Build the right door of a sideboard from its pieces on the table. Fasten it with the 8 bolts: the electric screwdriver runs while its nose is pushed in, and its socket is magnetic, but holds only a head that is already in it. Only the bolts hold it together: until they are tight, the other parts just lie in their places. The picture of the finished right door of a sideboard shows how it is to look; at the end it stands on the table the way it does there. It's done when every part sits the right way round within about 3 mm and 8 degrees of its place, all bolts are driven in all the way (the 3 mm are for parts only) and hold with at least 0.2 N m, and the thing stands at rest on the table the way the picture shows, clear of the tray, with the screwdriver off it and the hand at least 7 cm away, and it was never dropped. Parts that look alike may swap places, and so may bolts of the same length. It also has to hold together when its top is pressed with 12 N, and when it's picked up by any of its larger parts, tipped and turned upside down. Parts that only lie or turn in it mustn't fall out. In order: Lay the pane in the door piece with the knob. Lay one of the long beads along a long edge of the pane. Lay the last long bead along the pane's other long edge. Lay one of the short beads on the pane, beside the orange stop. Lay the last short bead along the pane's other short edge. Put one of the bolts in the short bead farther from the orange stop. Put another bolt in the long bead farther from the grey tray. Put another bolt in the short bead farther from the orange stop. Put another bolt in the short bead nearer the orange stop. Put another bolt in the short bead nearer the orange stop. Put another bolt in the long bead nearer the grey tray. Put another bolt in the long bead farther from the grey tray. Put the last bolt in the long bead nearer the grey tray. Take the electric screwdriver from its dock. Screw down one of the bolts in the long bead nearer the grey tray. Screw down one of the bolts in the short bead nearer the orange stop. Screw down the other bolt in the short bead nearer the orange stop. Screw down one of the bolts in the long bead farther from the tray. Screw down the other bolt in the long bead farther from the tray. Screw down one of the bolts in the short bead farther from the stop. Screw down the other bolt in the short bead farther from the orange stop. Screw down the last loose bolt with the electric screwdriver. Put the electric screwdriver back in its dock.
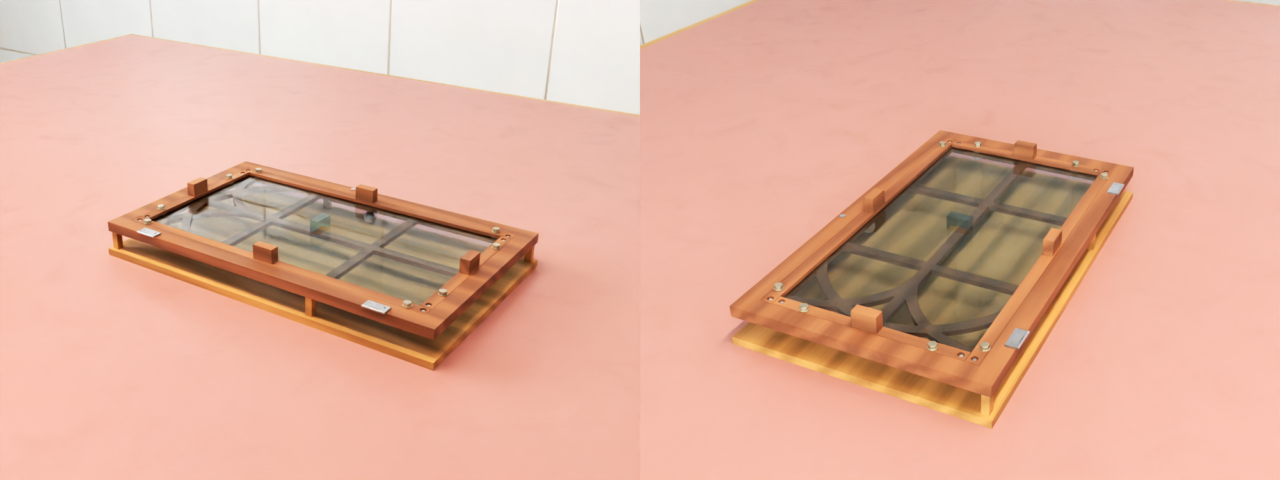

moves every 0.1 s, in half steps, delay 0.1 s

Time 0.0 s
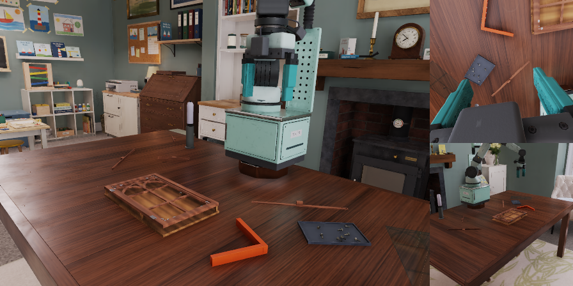C514 R530515416500600500429500570094e539424490

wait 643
R506504498
R520512495
R537524489500502500460
R555538486500504500460
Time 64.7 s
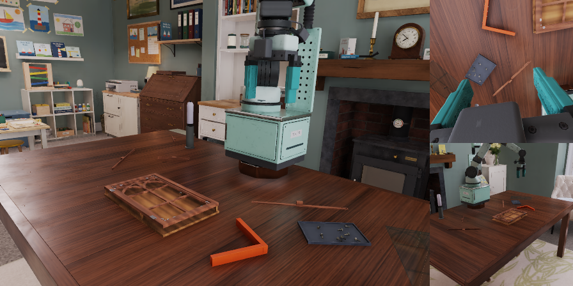C514 R532517415500600500429500570094e540425490

R569548481500510500460
R581556478500520500460
R586560476500528500460
R588560476500532500472
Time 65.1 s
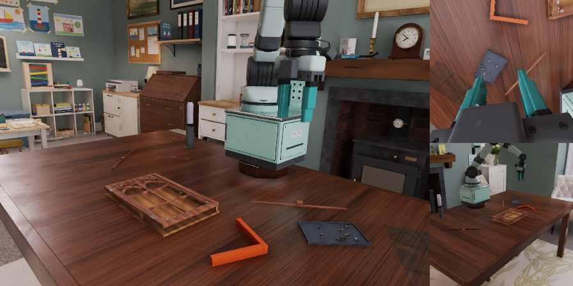C514 R547528411500600501437500577042e545429483

R588560476500534500500
R589562478498534500500
R591564477498536500500
R588564476500536500500
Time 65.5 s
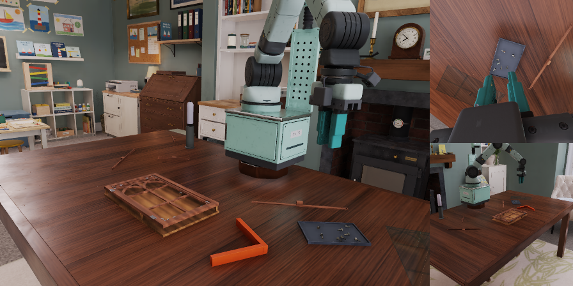C514 R566541406500600500458500591022e556436475

R586562476500534498500
R586562476498534500500
R590562475498536500500
R592564475500536500500
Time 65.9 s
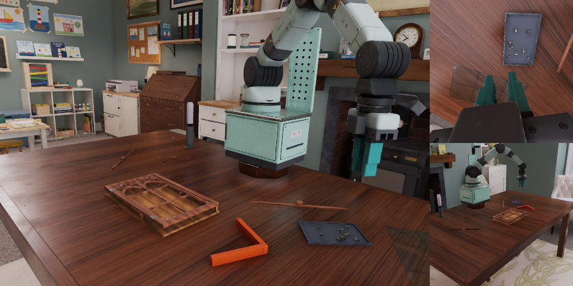C514 R585554401500600500482500598022e568448468

R590564473500536498500
R588562474498534500500
R586562476498534500500
R589564478500534500500
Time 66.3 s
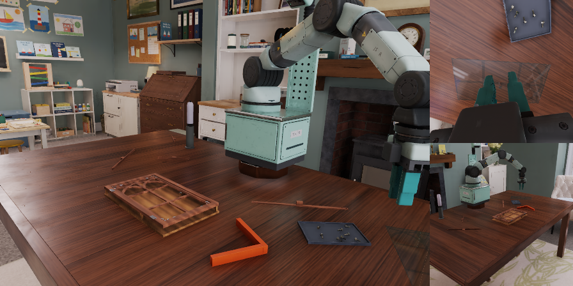C514 R604567396500600501509499600022e581464462

R578566476500530498500
R571570479498524498500
R553568484498518500500
R535564491
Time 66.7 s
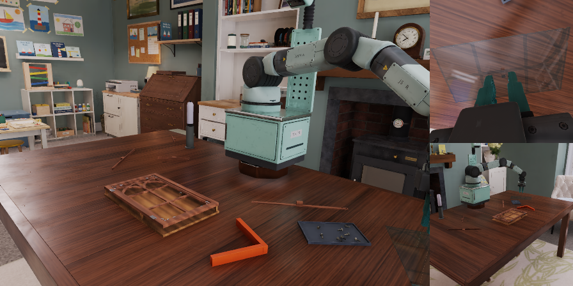C514 R620581391500600501529499596022e591485459

R518554495
R506542498
R500528498
hold
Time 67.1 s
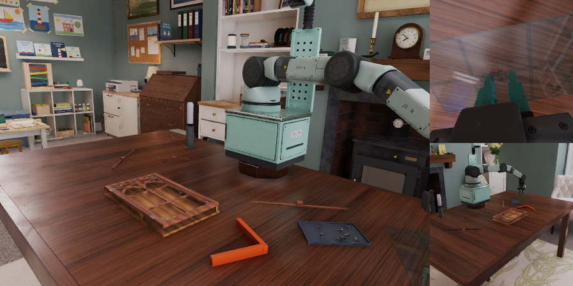C514 R623591391500600501531499595022e592500458

hold
R500500500500502500500
hold
hold
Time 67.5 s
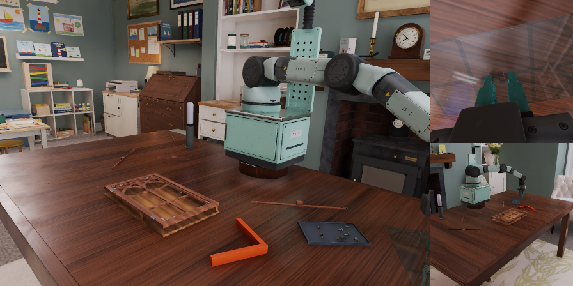C514 R623593390500600501532499595022e592502458

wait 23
R502506500
R502512500
R500516502
R500514500
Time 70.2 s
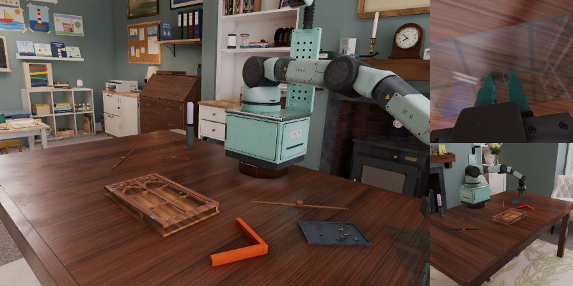C514 R623594391500600501532499595022e592503458

R502510500
R502508500
R500504500
hold
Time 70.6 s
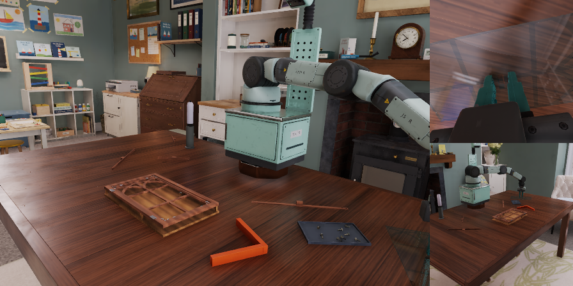C514 R624597391500600501532499595022e592506458

R500498500498498500478
R500500500
R500500500500500500500
hold
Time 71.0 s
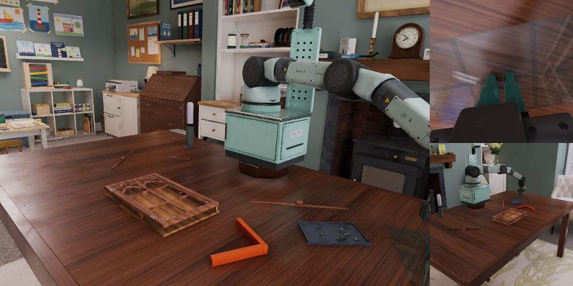C514 R623596391500600500531500595008e592505458

hold
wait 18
R500492500
R500474500
R492454501
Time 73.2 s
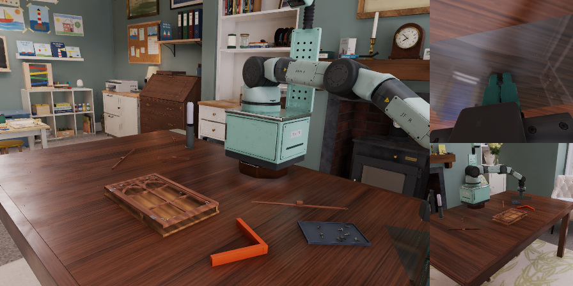C514 R623596391500600500531500595007e592505458

R476436508500498500500
R451436518500496500500
R424448530500492500500
R406472537502486500500
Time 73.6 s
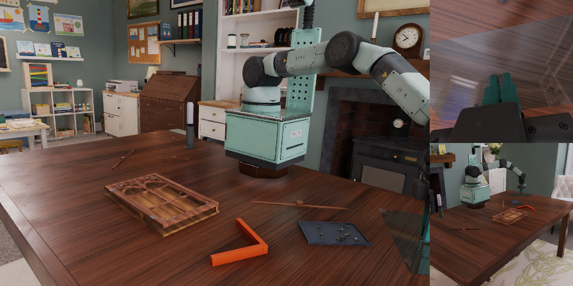C514 R618585392500600500530500595007e591488459

R399486539502482500500
R393494540500480502500
R395498542500478502500
R395498542502476500500
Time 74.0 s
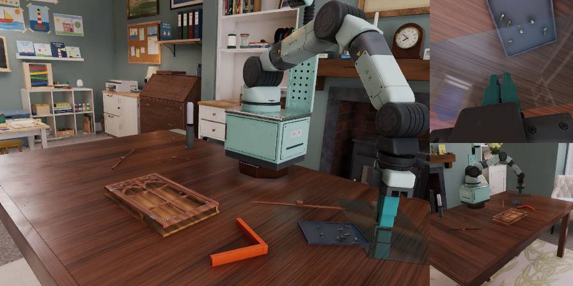C514 R595581401500600499516501599007e582469460

R395498540502476500500
R399498539500478500500
R397498542500478500500
R397498542502478500500
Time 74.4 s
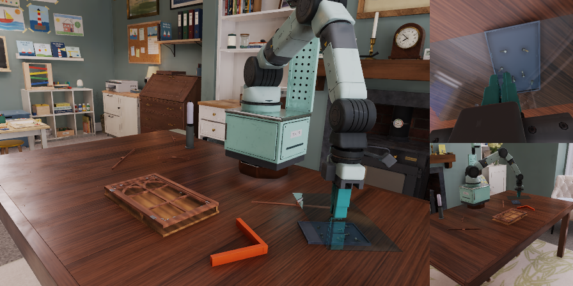C514 R573581410501600499498501600007e568459460

R397496540502476502500
R395496540500476502500
R397496540500478500500
R397498540502478500500
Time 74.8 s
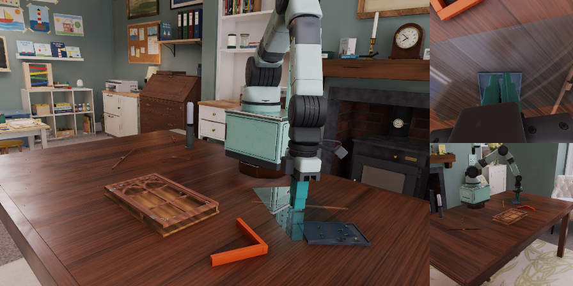C514 R551581418500600499481501598007e553453461

R397498540502478500500
R397498540500476500500
R393498540500476500500
R395498540500478502500
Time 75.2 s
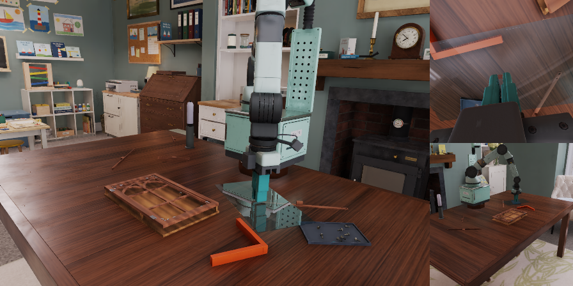C514 R532580426500600500466500594007e536449464

R397498540500478502500
R397498540502478500500
R399500539502478500500
R397500540500478500500e415504540
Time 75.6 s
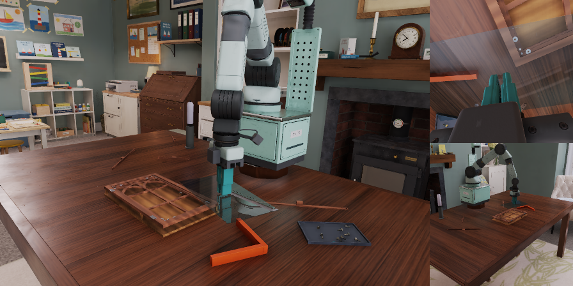C514 R507580435500600501449500586007e519448469

R395500540500476500500
R395498540500478500500
R395498540500480500500
R400498537500486502500
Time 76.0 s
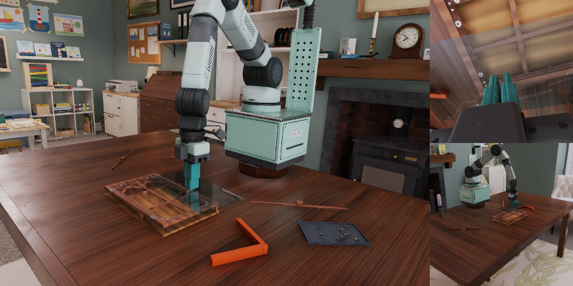C514 R485580443500600500435500576007e501449478

R404504537500490502500
R420512530500494500500
R438522525
R461528515
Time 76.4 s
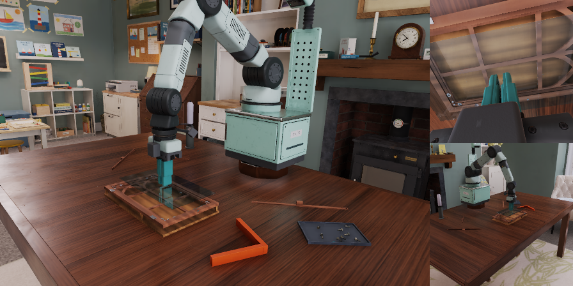C514 R466582450500600500430500572007e489453486

R480530507
R494524500
hold
R502502500
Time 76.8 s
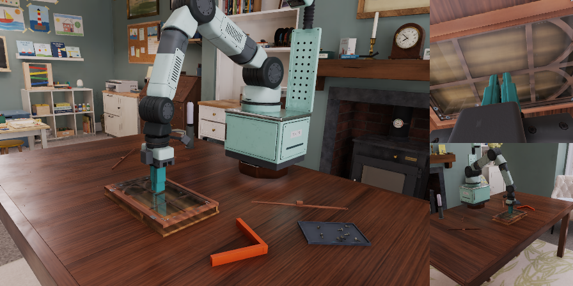C514 R462588452500600500430500572007e484458486

hold
R500500500
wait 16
R500500500
R500504500
R502508498
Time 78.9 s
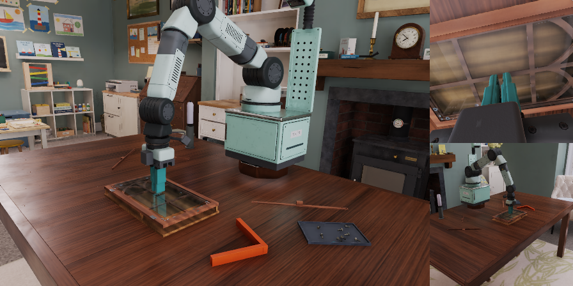C514 R462588452500600500430500572007e484458486

R504510498
R502506498
R500504496
R498502498
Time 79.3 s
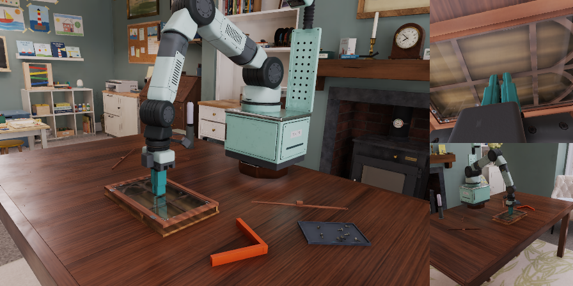C514 R463589452500600500430500572007e484460485

R496502500
R496502502
R498502504500500500500
R502500504
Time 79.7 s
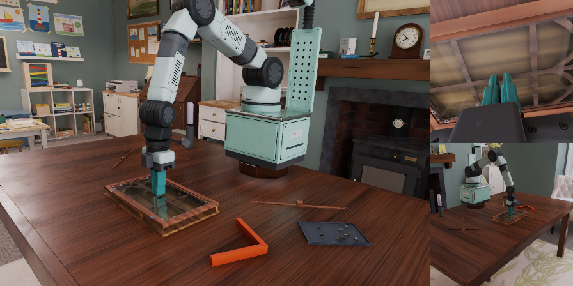C514 R463590451500600500430500572007e484460485

R504500502
R504500498
R500502496
R498502496
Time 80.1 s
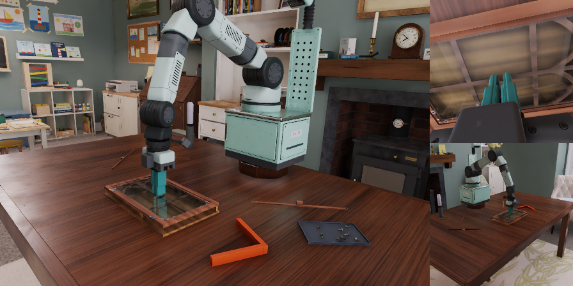C514 R463590452500600500430500571007e484460485

R496502498
R496502500
R498502502
hold
R500502500
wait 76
R500502500500500500515
hold
hold
hold
hold
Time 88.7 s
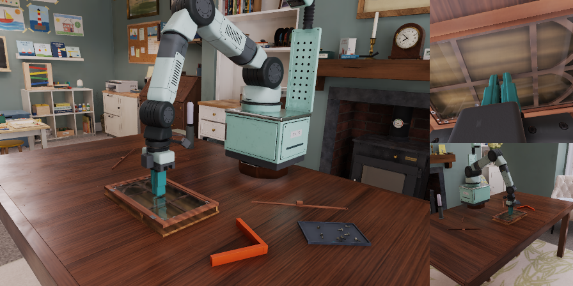C514 R463590452500600500430500571007e484460485

hold
hold
R500488500
R504470500500500500508
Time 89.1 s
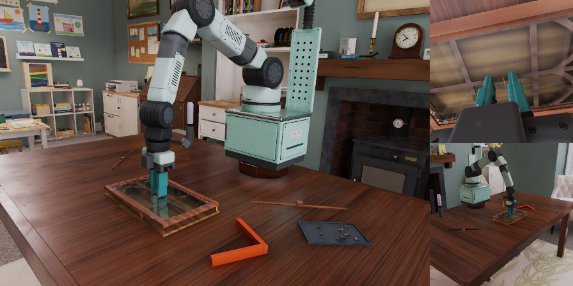C514 R463590452500600500430500571022e484460485

R526460500500498500500
R556462500500496500500
R584472502500490500500
R607482504500482500500
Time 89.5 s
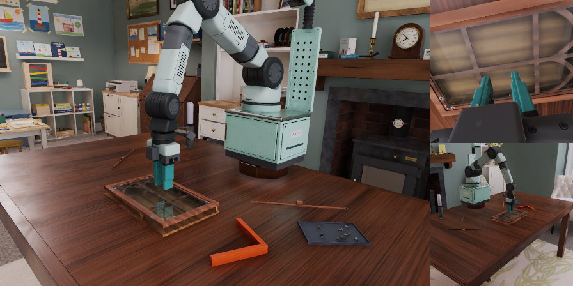C514 R468583452500600500429500570030e488453486

R611492504500478500500
R614496502500476500500
R614498502500476500500
R613500504500476498500
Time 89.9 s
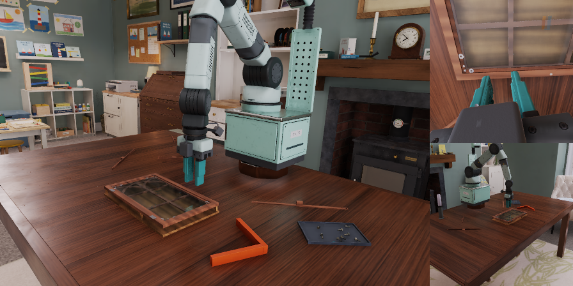C514 R488581452500600500421500561030e502446480

R613500504502476498500
R610500502502476500500
R611500504500476500500
R613500504500476500500
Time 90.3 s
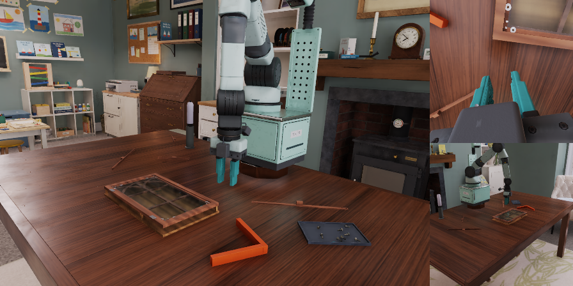C514 R515581453500600500410500544030e518443473

R613500504500476498500
R614500502500476498500
R613502504500476500500
R614504502500476500500
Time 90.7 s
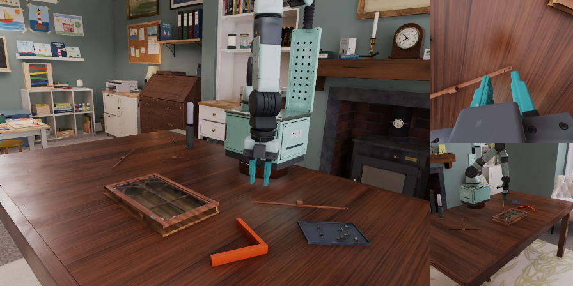C514 R538581454500600500404500528030e538442469

R604510503500480500500
R592518503500484498500
R572532503500488498500
R542544501
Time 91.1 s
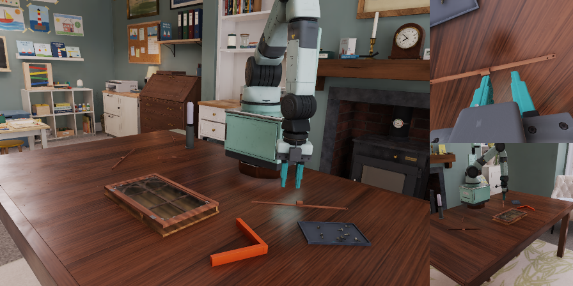C514 R561583454500600500401500513030e557444468

R522546500
R508536499500500500500
R500522500
hold
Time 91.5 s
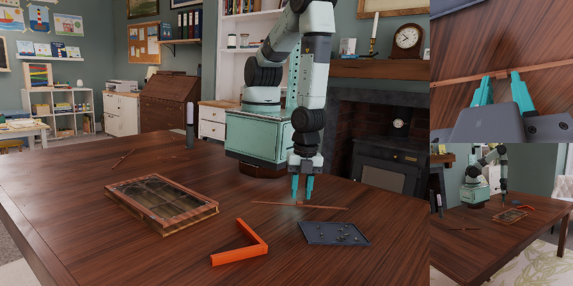C514 R567592455500600500401500511030e565452464

hold
R500500500
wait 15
R500502500
R500508500
R500514500
